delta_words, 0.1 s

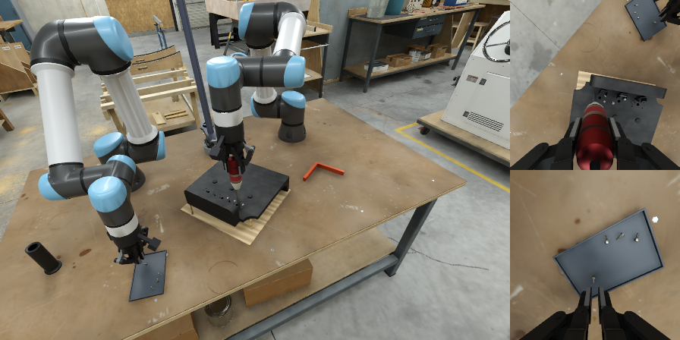R -391 673 440, -8 100 2, -27 0 -96, 9. L -84 456 591, 0 100 0, -93 0 37, 37. Camera 724, -3 63 78, 100 5 0

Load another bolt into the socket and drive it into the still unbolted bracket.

R away 1 tipleft 1 open 1 L right 1 down 4 away 1 tipaway 0 close 10
